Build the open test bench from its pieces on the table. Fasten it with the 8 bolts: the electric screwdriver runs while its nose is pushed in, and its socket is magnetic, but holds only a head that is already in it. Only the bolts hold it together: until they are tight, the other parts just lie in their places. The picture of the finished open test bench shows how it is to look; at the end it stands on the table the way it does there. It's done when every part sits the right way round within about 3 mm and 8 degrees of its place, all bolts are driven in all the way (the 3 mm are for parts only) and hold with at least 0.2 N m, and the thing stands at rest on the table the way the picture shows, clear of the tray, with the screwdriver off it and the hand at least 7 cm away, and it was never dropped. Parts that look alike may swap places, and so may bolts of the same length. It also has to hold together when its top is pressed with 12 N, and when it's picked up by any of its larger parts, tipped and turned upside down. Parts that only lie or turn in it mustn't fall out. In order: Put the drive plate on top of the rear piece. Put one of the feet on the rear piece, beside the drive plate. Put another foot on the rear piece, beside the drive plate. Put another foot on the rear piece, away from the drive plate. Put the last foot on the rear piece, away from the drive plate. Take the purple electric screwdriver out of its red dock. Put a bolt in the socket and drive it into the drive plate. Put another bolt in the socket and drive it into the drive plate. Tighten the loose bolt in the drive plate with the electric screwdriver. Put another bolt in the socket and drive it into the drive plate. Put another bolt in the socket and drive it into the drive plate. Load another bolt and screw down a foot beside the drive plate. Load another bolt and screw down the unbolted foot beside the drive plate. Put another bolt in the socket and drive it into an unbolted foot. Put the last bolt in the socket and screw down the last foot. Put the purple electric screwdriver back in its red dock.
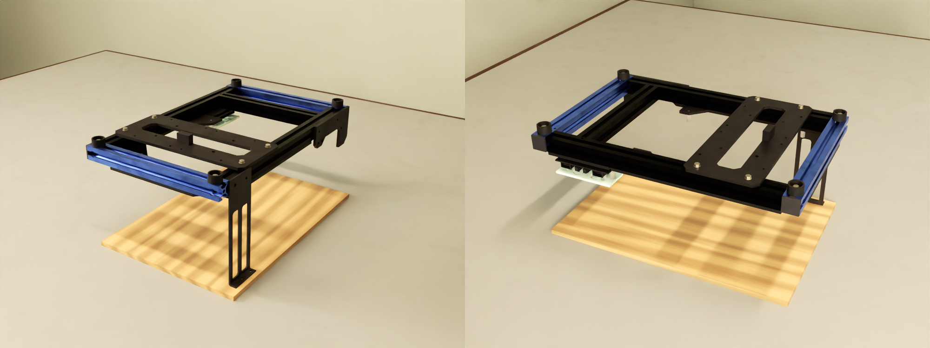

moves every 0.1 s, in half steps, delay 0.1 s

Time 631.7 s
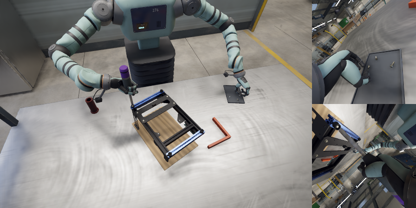C551 R477616360581516444553517583000t531555585i516529561m504527561e381605418 L623684413496598480436513576005t514473590i515448592m506463563e610620509

Rm500512486 L498504498
L498504500
L498504500
L498496502i500499500
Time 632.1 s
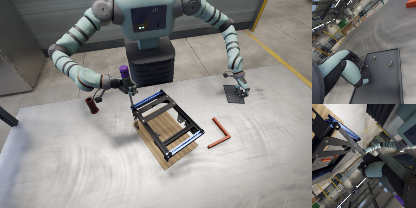C551 R476616360581516444553517583000t531555585i516529561m504528561e381605418 L623686412496598480437513577005t514473590i515448592m506463563e610620509

hold
Rm501512485
hold
hold
hold
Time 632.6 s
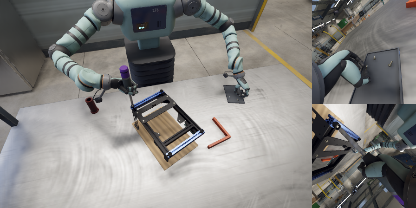C551 R477616360581516444553517583000t531555585i516529561m505528561e381605418 L623685413496598480437513577006t514473590i515447592m506463563e610620509

Rm500512485
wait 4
Ri502509483
Rm499512485
hold
hold
Rt497504498 L498500500t500499500i500501500
L496502499t501497499i501503499m500500498
L496502499500502500500t501494498i501505498m500500497
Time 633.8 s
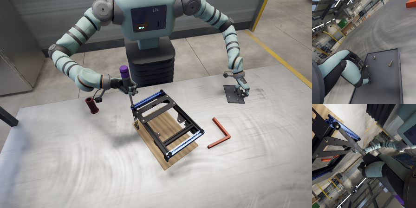C551 R477616360581516444553517583000t531555585i516528561m504527561e381605418 L623686412496598480437513577005t514473590i515448591m506463563e610620509

L498504498i501505498
Rm500512485 L500502500m500500497
L502500502t500498499i500503499m500500497
Lt500497500
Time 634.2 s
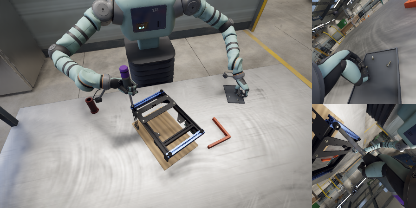C551 R476616360581516444553517583000t530555585i516528561m504527561e381605418 L622686412496598480438513577000t515468588i516453590m506463559e610621508

Rt498504498 Li500503500m500500497
Li500502500
L500500502t500497499i500503499m500500497
Rm501512485 Lt500496499i500504499
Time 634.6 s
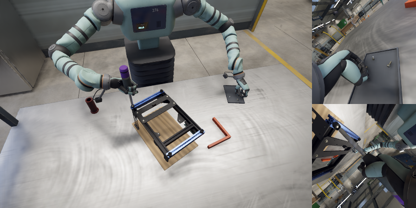C551 R476616360581516444553517583000t530555586i516528561m504527561e381605418 L623686412496598480438513577000t515466588i516454590m506463556e610621508

Ri502509484 Lm500499498
Li501504498
hold
hold
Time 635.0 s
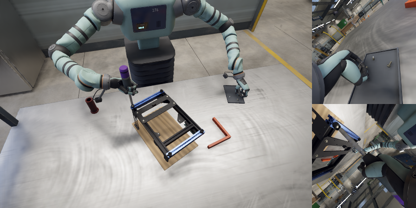C551 R476616360581516444553517583000t531555586i516529561m505527561e381605418 L623686412496598480438513577000t515466589i516455590m506462553e610621508

hold
Lt500498500i500503499
Rm499512484 Li500502499m500500501
Lt500499500
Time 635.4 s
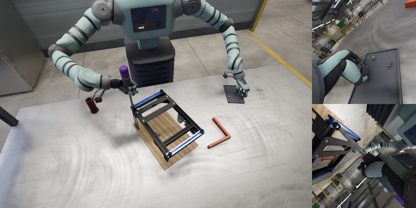C551 R476616360581516444553517583000t531555586i516529561m505527561e381605418 L623686412496598480438513577000t515466589i516455590m506462553e610621508

Lm500501502
hold
Lm500500502
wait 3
L500494502
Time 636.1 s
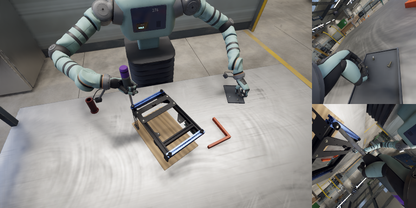C551 R476616360581516444553517583000t531555586i516528561m504527561e381605418 L623686412496598480438513577000t515466589i516454591m506463556e610621508

L500480502
L500478502m500500499
Rm501512485 Li500501500
L498494502m499500500
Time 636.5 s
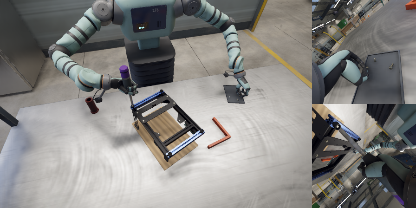C551 R477616360581516444553517583000t531555586i516528561m504527561e381605418 L623684412496598480438513577000t515466589i516455590m506463556e611619508

Lm500500501
Rt498504497 Li500502499
Rm500512485
hold
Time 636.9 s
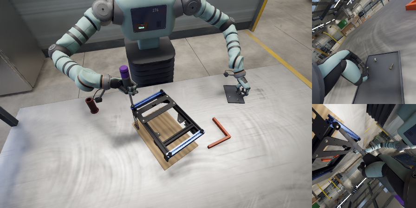C551 R477616360581516444553517583000t531555586i516529561m505527561e381605418 L623683412496598480438513577000t515466589i516455591m506463556e611619508

L498494502
R498494502 L492488500497500503500
R496490501 L481480498493502506500
R496484501 L469472489490504508500
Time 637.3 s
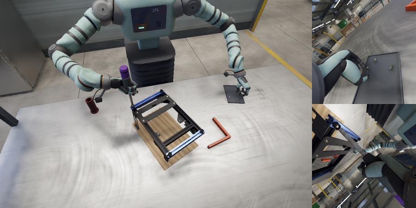C551 R477616360581516444553517583000t531555585i516529561m505527561e381605418 L622683412495598479438513577000t515466589i516455591m506463556e611619509

R497480503502500500500m499512485 L456468477488506511500
R497478505503500497500t498503499 L446466471488506511500
R497480507505502495500 L442468470488504511500
R498484509508502490500 L440468470490504510500
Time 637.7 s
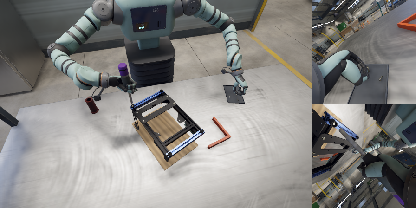C551 R476613360582516444554516583000t531555585i516528561m504527561e380604418 L613677407487595472440515578000t515466589i516455591m506463556e611620509

R498488509511504487500 L438468471492504508500
R496492511513504485500m500512485 L437470473492504508500
R495496513515504482500 L435470474492504508500
R495500513516506482500 L435472476494504508500e488520474
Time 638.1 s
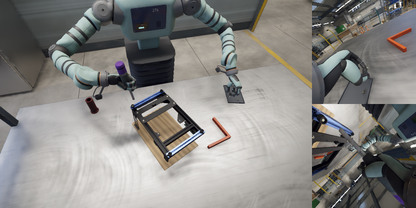C551 R475611361581512443557504582000t531555586i516528561m504527561e379607420 L599670400480592466441516579000t515466589i516455591m506463556e608625505

R497500513516506482500 L433472476494504508500
R497498513514504480500 L434474480493504506500
R497500513514504480500 L433476484493502506500
R497500513515506482500t498504498 L430476489494502508500
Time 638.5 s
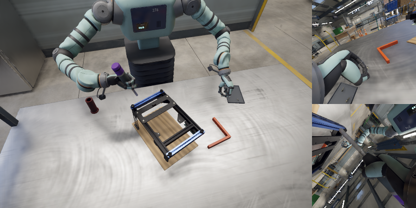C551 R474612363581507441559486579000t531555586i516528561m504527561e379614425 L584665394475589462442517580000t515466589i516455591m506463556e604630500

R497500513515506482500 L429478493494504508500
R497502513515506482500 L427480496495504505500e475526479
R497502513515504482500m501512485 L428480498495502505500
R497502513515504482500 L429480502495502505500
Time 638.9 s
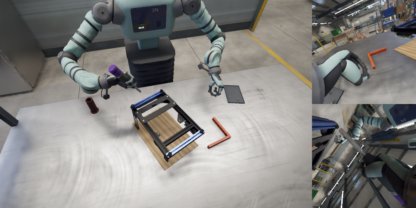C551 R474613366579503438559469574000t531555586i516528561m504527561e380621430 L568660392470586459443518580000t515466589i516455591m506463556e598637496

R497502513515506482500 L428480506493504506500
R497502513516506482500 L426482510493504506500
R497504513516504482500m500512485 L427482512495502507500e460528486
R499504513515504482500 L427482514497502505500
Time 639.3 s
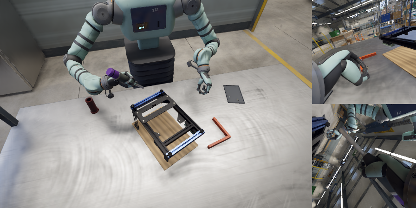C551 R473615368576499435556452567000t531555586i516528561m505527561e381629436 L552657393465583456444519580000t515466589i516455591m506463556e589644493

R499504513514506480500 L430484516497502503500
R499506513515506482500 L431486520
R497506513515506482500 L427486522498502502500e449524491
R497506513515506482500t498504497m499512485 L427486522
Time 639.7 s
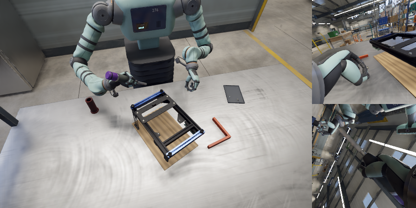C551 R472617370573496432551437559000t531555586i516528561m505527561e385636443 L536653396463581454444520580000t515466589i516455591m506463556e579650491

R499508515515504482500 L428488524
R499508513515504482500 L427488522e438518489
R499508513515506482500 L428488516
R501510514515506484500 L429486514e444510480
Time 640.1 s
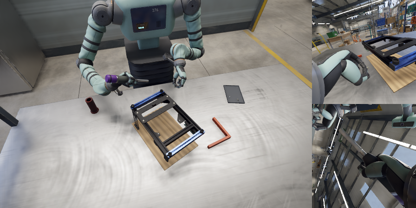C551 R471620372571493429544426551000t531555585i516528561m504527561e389643450 L522651400462581454444520581000t515466589i516455591m506463556e566655489

R503510516513504487500 L429486514e458504468
R507508515510504488500 L434488509e460500468
R511506514508502492500 L444488504
R515504513505500495500t498503499 L455486500
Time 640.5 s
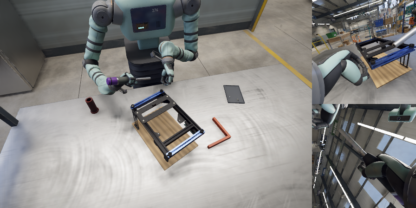C551 R472623375566492426535415540000t531555585i516528561m504527561e394648457 L504649403463581454444520580000t515466589i516455591m506463556e555657484

R515504513m500512486 L468488495
R513502511 L480492494t501498500e482498484
R510500508502500502500t498504498 L491494496
R507498505 L496494501
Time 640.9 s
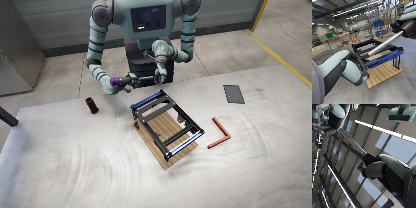C551 R474625378566491425532413538000t531555585i516528561m504527561e397650459 L496647402462581454444519581000t515466589i516455591m506463556e547656481

hold
Ri502509485m501512485
L502498502
hold
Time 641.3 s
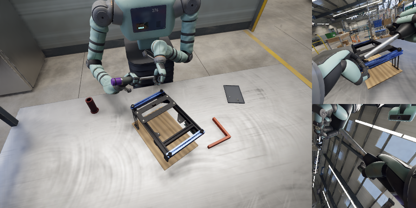C551 R475625378566492425532413538000t531555585i516529561m505527561e397650460 L496647401462581454444519581000t516465590i516455591m506463556e546656481

hold
Lt500498499
Rm500512485
hold
hold
hold
Rm499512485
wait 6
L500496502500498500500
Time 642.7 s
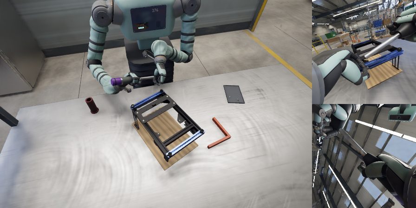C551 R475625378566492425532413538000t531555585i516529561m504527561e397650460 L496647401462581454444519581000t516465590i516455591m506463556e547656480

Rm500512485
Rt497504498 L500498502500500500500
hold
L503496503
L503496503
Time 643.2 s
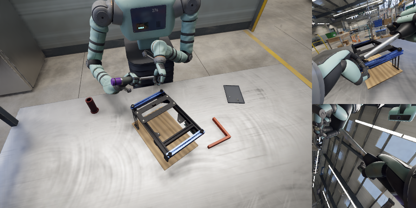C551 R475625378566492425532413538000t531555585i516529561m504527561e397650460 L496647401462581454444519580000t516465590i516455591m506463556e546656480

hold
hold
Lt499498499
hold
hold
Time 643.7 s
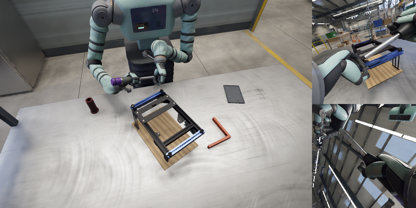C551 R475625378566492425532413538000t531555586i516529561m504527561e397650460 L496647401462581454444519580000t515465590i516455591m506463556e546656481

Rm501512485
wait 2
Rm500512485
hold
Li500502500
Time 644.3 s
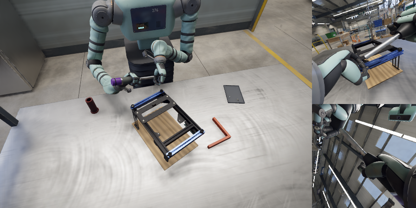C551 R475625378566492425532413538000t531555586i516529561m505527561e397650460 L496647401462581454444519580000t515465590i516455591m506463556e546656481

hold
hold
hold
Rt498503498 Lt501497499
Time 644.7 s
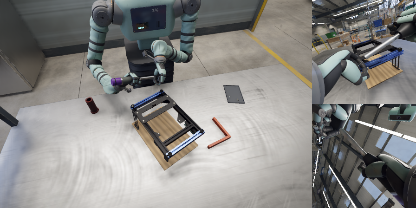C551 R475625378566492425532413538000t531555586i516529561m505527561e397650460 L496647401462581454444519580000t514465590i516455592m506463556e546656481

Rm499512485
hold
hold
Li501503498
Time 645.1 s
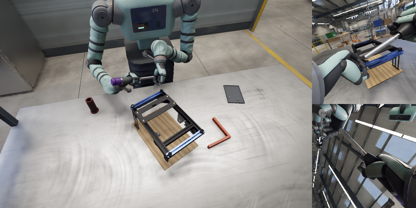C551 R475625378566492425532413538000t531555585i516529561m504527561e397650460 L496647401462581454444519580000t515465590i516455592m506463556e546656481

hold
Ri501509484m500512485
hold
hold
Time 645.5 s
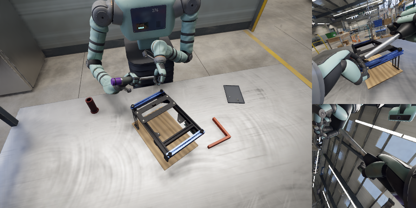C551 R475625378566492425532413538000t531555585i516529561m504527561e397650460 L496647401462581454444519580000t515465590i516455592m506463556e546656481

hold
hold
hold
hold
hold
Rm501512485
Ri502509485
hold
hold
hold
Rm500512485
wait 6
Rt498504498m499512485
hold
hold
hold
hold
Rm500512485
hold
hold
hold
Lt501498498
hold
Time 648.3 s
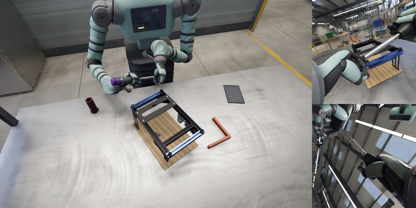C551 R475625378566492425532413538000t531555585i516529561m504527561e397650460 L496647401462581454444519580000t515465590i516455592m506463556e546656481

Rm501512485
Ri502509485
Li500502499
hold
hold
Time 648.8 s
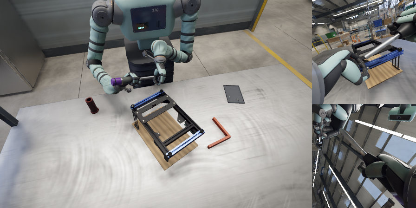C551 R475625378566492425532413538000t531555585i516529561m505527561e397650460 L496647401462581454444519580000t515465590i516455591m506463556e546656481

hold
Rm500512485
hold
hold
hold
hold
Rm499512485
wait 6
Rm500512485
Rt498503498
hold
Lt501497499
R500504500496500501500
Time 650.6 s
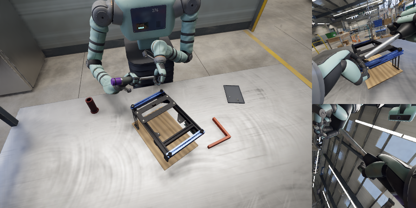C551 R475625378566492425532413538000t531555585i516529561m504527561e397650460 L496647401462581454444519580000t515465590i516455591m506463556e546656481

R501514494493498497500m501512485
R500520492490496494500
R500522492490496494500
R500522490489496496500
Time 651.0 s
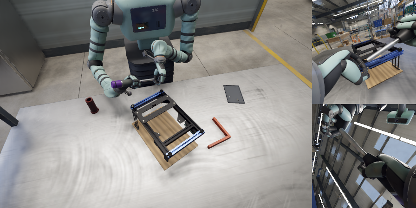C551 R475628377567486427529414543000t531555585i516529561m505527561e400651458 L496647401462581454444519580000t516465590i516455592m506463556e546656481

R500522490489496496500
R501516494493498497500
hold
R503496503500500500500m499512485
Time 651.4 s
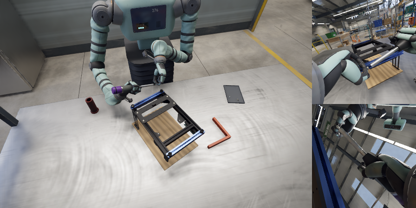C551 R475633374568478430524417550000t531555585i516529561m505527561e403651454 L496647401462581454444519580000t516465590i516455592m506463556e546656481

hold
R500496502
hold
Rt498504498
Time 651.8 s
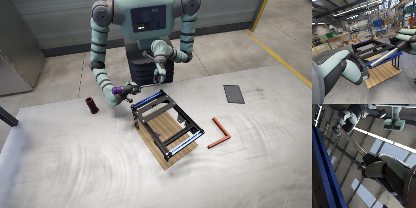C551 R475633374568478430524417550000t531555585i516529561m504527561e404652454 L496647401462581454444519580000t516465590i516455592m506463556e546656481

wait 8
Rm500512484
hold
hold
hold
hold
R505498505
R508498508
R508498508
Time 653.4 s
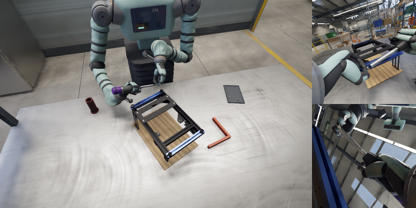C551 R475633374568478430524417550000t531555585i516529561m504527561e404652454 L496647401462581454444519580000t516465590i516455592m506463556e546656481

R508498506m500512485
hold
R505498503 Lt500498499
hold
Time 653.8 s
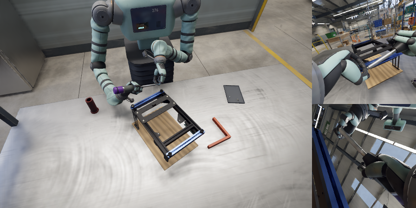C551 R476634375568478430524417550000t531555585i516529561m505527561e404652455 L496647401462581454444519580000t516465590i516455592m506463556e546656481

R503496503
hold
R503496503
R503494503493498497500
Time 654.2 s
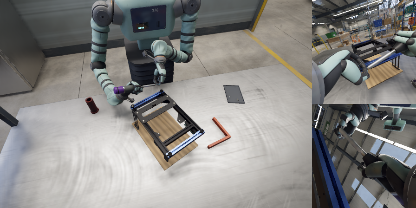C551 R477634375568478430524417550000t531555585i516529561m505527561e405652455 L496647401462581454444519580000t515465590i516455592m506463556e546656481

R503490505484494493500
R503490505482492492500i503509484
R503490505484494491500
R502496502500500500500
